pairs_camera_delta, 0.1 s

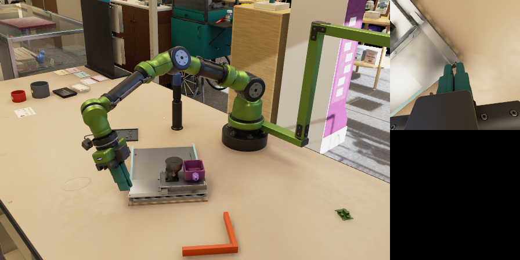R -194 152 1059, 32 90 30, -39 41 -83, 6. Camera 658, 2 -90 -44

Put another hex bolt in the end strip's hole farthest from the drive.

position x=+1 y=+8 z=+1 rotation rx=-0.4 ry=+0.0 rz=-0.3 grip=-6
